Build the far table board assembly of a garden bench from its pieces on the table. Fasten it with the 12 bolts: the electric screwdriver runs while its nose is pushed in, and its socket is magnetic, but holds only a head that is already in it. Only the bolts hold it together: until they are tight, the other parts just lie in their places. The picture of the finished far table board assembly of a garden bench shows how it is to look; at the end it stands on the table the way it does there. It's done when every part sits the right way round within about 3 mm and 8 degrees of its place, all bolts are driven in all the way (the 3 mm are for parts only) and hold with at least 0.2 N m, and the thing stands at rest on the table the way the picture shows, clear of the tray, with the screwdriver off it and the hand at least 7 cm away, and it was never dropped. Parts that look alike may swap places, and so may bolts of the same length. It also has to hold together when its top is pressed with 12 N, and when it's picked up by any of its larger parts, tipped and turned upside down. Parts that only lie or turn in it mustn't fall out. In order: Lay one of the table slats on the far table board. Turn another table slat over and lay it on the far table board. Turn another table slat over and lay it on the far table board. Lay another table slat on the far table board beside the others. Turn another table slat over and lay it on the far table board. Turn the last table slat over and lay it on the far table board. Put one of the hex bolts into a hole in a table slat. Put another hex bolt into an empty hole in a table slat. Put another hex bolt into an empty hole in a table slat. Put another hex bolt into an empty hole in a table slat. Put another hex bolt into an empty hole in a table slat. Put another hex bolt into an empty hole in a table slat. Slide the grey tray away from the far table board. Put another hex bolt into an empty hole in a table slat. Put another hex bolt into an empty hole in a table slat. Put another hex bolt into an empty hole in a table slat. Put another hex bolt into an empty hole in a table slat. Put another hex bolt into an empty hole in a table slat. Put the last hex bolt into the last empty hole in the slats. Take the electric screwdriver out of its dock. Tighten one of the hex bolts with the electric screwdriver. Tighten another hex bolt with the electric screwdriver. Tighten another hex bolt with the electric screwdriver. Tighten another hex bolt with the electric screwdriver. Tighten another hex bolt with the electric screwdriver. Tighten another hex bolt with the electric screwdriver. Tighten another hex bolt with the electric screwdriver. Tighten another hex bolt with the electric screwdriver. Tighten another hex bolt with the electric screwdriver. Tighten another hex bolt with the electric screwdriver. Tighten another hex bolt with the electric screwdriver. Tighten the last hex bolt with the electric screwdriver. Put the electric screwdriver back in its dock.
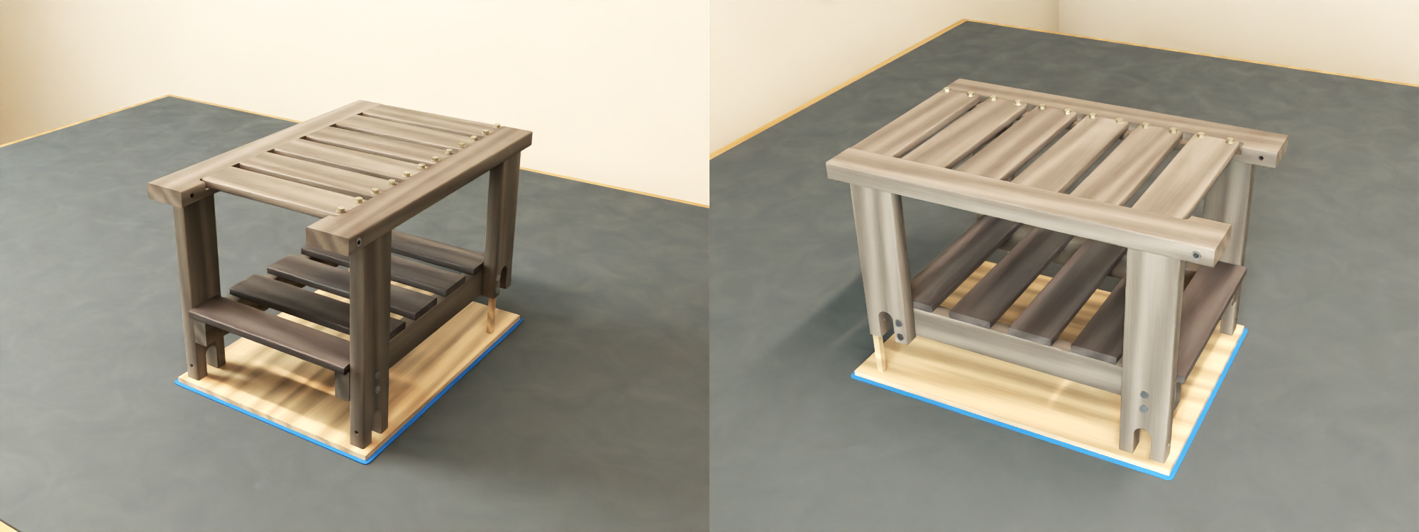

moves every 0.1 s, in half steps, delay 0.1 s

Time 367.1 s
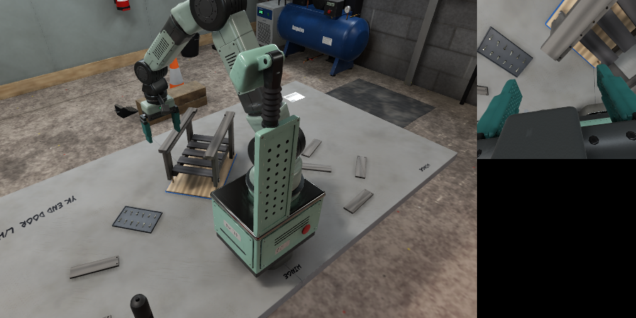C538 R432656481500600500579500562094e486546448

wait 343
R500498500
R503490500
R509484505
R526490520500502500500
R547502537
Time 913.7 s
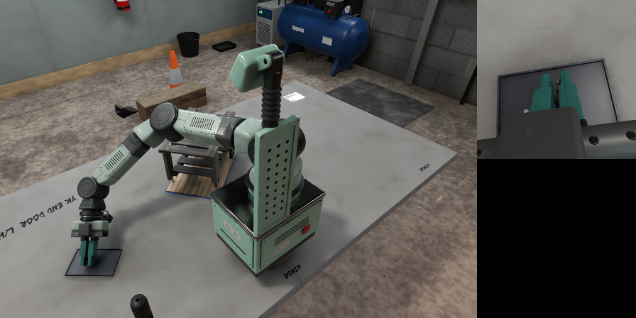C538 R379718399499563423400500501011e442636471

hold
R500502500500500500489
hold
hold
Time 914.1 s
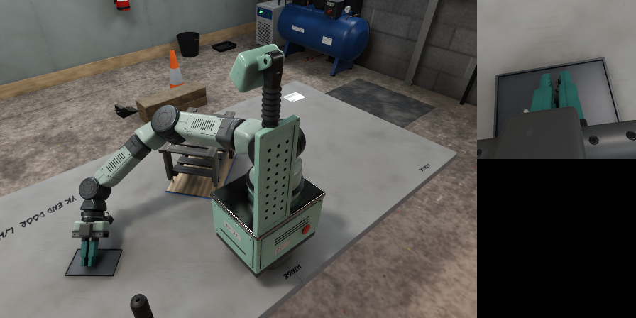C538 R379719399499562422400500501011e443639472

hold
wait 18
R500498500
R500486500
R502468506500502500500
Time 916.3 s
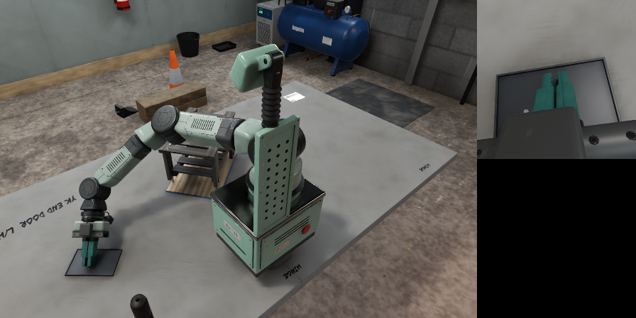C538 R379719399499563422400500501006e443639472

R508448524502504499500
R516434543504508499500
R522430564507514499500
R524432577512520499500
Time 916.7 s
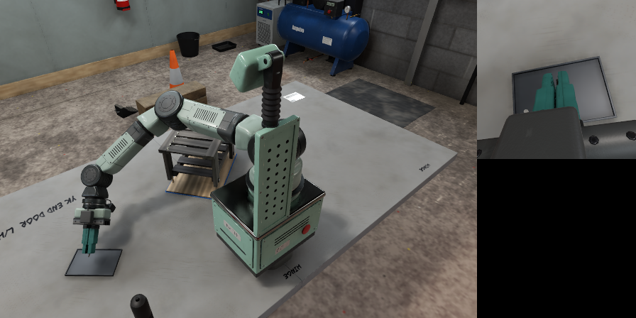C538 R381708405496564424400500505006e446630477

R527440580516526498500
R527448578519530495500
R529454576521534494500
R529460571519534492500
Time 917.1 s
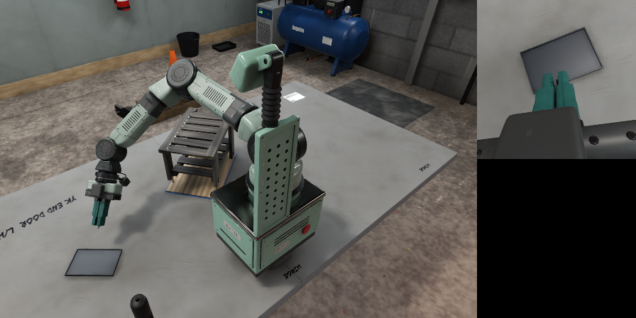C538 R386696421483573434403500525006e457609487

R528458572519534492500
R524460570518532491500
R524462573518532491500
R526464576517534489500
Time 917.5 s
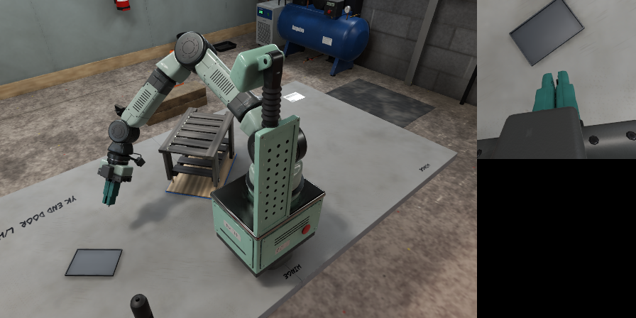C538 R392687436473582450412500548006e466588486

R530468578517534487500e531420458
R532472577516534485500
R533470575515534486500
R534468577515534486500
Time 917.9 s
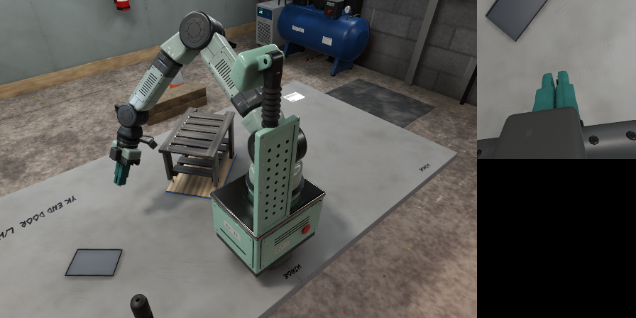C538 R398681452470590467427500568006e472572479

R534470580515534483500
R532476577514534482500
R533478575512534483500
R536478576509534483500
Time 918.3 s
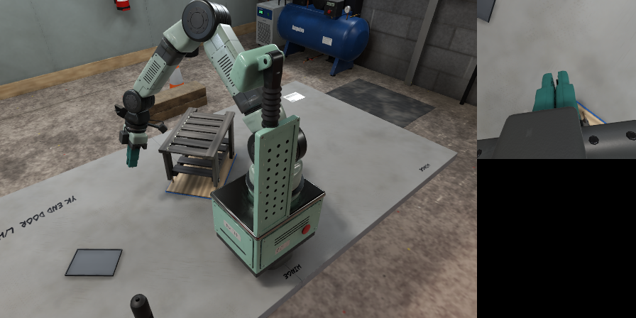C538 R405675469475595484446500584006e477561471

R536478576508534481500
R533476575510534480500
R532474577507532479500
R534474577507532479500
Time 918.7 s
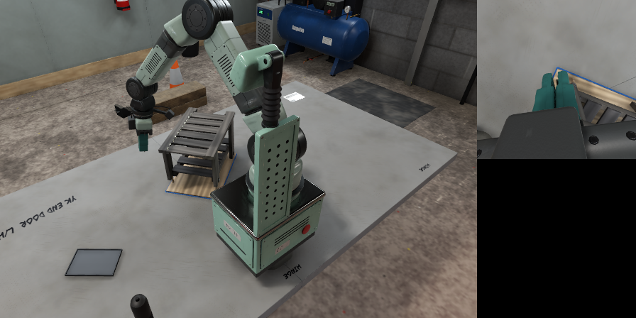C538 R413670484485599495469500595006e478557466

R538480575504534479500
R538484572504534479500
R540488575501534479500
R540488575501534479500
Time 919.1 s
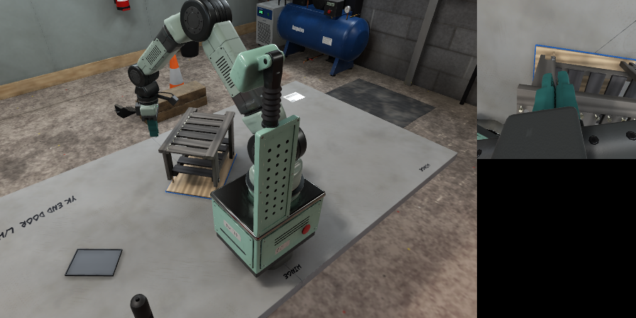C538 R421665500499600499493501600006e477558465

R540492575500534480500
R538494572500534480500
R538490575497534480500
R537488577496534478500
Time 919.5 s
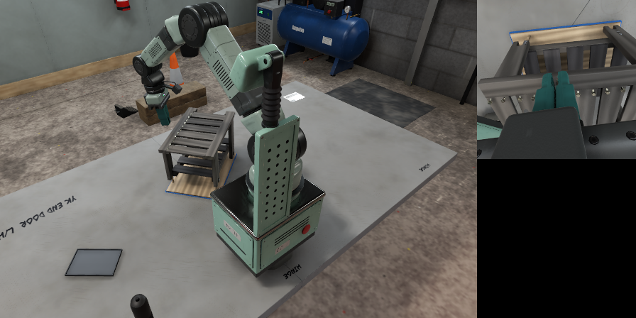C538 R429663515513599497517501598006e474563470

R539492583494534479500
R541498589494532482500
R544504590495526486500
R544508583495518491500
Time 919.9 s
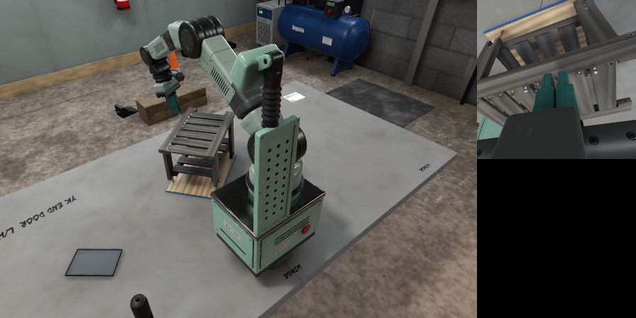C538 R437662533525596488540501592006e471574480

R537512570498510494500
R528514559499506496500
R519518541
R511518524
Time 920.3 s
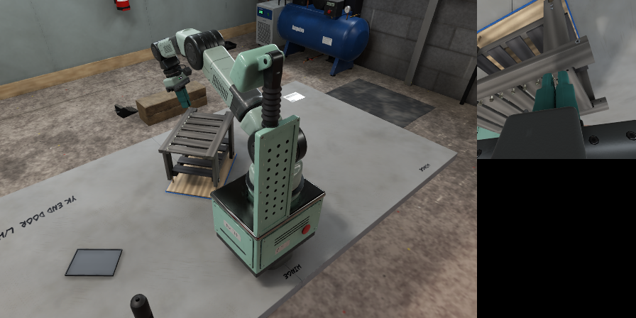C538 R444664547528595484547501588006e472587490

R505512509
hold
hold
hold
hold
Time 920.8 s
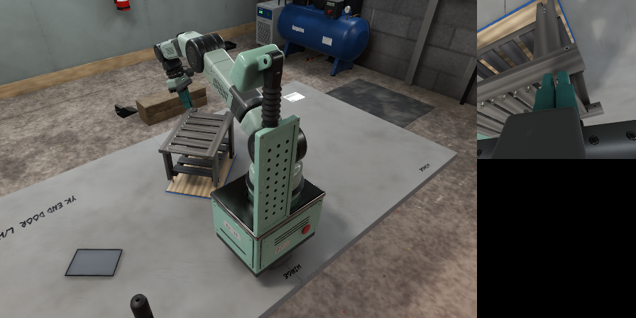C538 R445666548528595485547500588006e472590493

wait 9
R501502502
R504504499
R508506497
R508506497
R508508497
